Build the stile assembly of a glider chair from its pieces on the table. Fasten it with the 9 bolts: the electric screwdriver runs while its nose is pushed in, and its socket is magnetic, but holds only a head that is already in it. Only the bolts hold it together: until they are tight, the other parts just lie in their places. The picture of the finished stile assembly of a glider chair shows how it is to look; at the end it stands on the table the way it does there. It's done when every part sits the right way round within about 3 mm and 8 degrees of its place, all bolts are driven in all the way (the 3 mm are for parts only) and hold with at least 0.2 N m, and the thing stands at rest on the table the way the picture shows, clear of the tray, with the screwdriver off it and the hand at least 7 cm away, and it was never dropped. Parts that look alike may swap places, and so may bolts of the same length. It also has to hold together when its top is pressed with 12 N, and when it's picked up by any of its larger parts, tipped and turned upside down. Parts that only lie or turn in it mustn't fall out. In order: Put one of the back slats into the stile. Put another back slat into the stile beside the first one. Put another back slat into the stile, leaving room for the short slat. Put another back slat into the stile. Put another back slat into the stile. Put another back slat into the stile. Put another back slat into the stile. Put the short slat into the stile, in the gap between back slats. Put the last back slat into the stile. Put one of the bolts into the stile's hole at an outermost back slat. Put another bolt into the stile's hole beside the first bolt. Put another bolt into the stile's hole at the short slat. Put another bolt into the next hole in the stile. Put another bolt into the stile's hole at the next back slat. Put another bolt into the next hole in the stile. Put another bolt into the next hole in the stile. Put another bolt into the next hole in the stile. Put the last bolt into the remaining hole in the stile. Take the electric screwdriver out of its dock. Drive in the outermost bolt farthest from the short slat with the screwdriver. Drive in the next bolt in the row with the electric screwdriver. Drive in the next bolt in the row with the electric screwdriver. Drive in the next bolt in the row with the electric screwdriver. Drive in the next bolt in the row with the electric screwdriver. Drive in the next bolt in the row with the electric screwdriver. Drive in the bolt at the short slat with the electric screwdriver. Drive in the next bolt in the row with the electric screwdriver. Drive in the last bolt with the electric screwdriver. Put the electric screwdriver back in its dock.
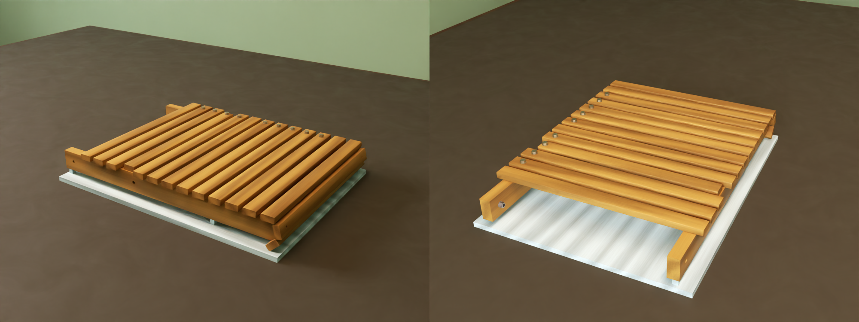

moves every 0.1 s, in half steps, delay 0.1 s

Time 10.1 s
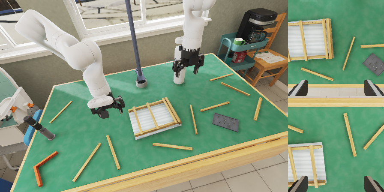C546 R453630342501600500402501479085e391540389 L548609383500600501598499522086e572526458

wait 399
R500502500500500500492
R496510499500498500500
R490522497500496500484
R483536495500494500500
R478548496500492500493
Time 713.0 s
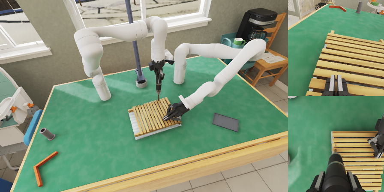C546 R515638412500600501528501404036e444558378 L522685370417549475463485592003e649606422

hold
R500510500
hold
hold
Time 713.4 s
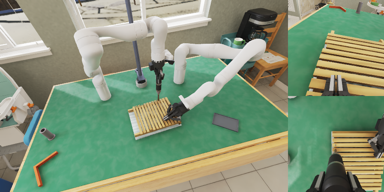C546 R515639412500600501528501404036e444558378 L522685370417549475463485592003e649606422

hold
hold
hold
R500510500
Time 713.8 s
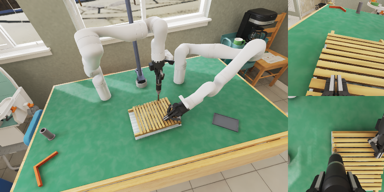C546 R515639412500600501528501404036e444558378 L522685370417549475463485592003e649607422

hold
hold
hold
hold
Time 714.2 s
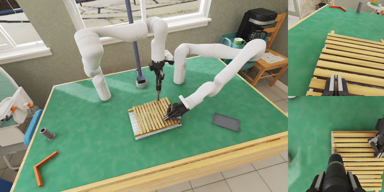C546 R515639412500600501528501404036e444558378 L522685370417549475463485592003e649606422

hold
R500510500
hold
hold
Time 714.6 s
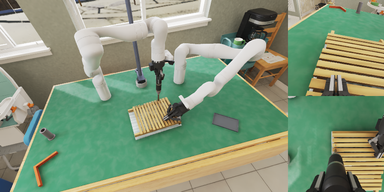C546 R515639412500600501528501404036e444558378 L522685370417549475463485592003e649606422

hold
hold
hold
hold
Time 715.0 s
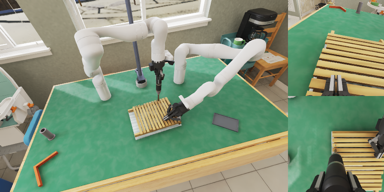C546 R515639412500600501528501404036e444558378 L522685370417549475463485592003e649606422

R498510499
hold
hold
R500508500
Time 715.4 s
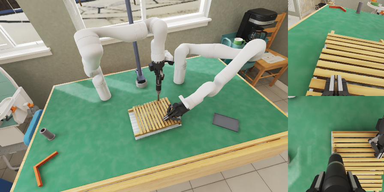C546 R515639412500600501528501404036e444558378 L522685370417549475463485592003e649606422

hold
hold
R500510500
hold
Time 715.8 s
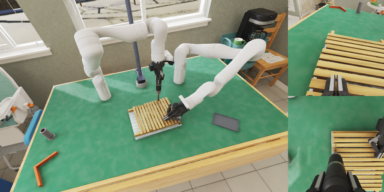C546 R515639412500600501529501404036e444558378 L522685370417549475463485592003e649606422

R498510499
hold
R498508499500500500500
hold
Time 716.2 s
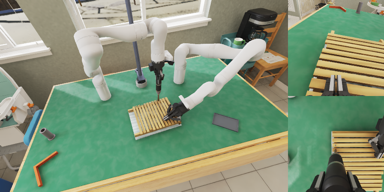C546 R515640412501600501528500404036e444558378 L522685370417549475463485592003e649607422

hold
hold
hold
hold
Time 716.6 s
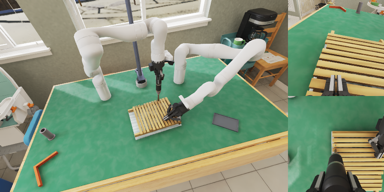C546 R515639412500600501529500404036e444558378 L522685370417549475463485592003e649606422

hold
hold
hold
hold
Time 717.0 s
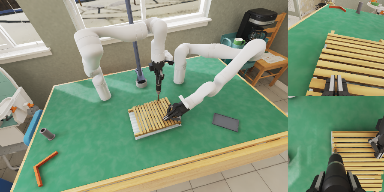C546 R515639412500600501529500404036e444558378 L522685370417549475463485592003e649606422

hold
hold
hold
R500504500
